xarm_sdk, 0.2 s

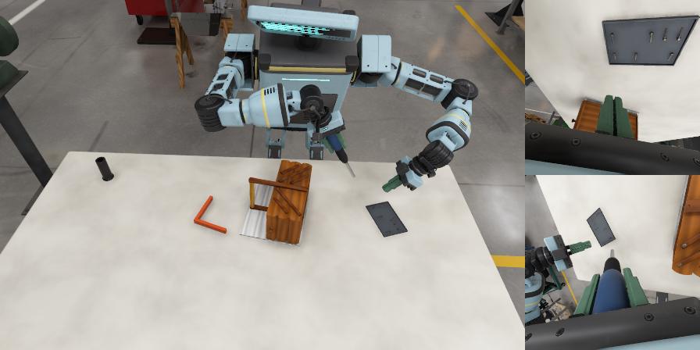R 393 106 1060, 0 51 -86, 0 -86 -51, 34. L 418 308 892, 0 -58 -82, 100 2 -1, 2. Base. Camera 1283 -98 1823, -70 -4 -71, -5 100 0
right.set_servo_cartesian([393.5, 106.2, 1059.5, -149.6, -0.2, 0.1])
right.set_gripper_position(262)
left.set_servo_cartesian([417.5, 308.3, 892.1, -179.5, 35.4, 91.2])
left.set_gripper_position(13)
base.move(0.0, 0.0, 0.0)

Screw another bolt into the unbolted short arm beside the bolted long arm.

right.set_servo_cartesian([402.7, 126.1, 1046.0, -140.5, -0.2, 0.1])
right.set_gripper_position(4)
left.set_servo_cartesian([411.4, 301.0, 903.2, -179.9, 37.0, 90.3])
left.set_gripper_position(1)
base.move(0.0, -0.1, 0.0)
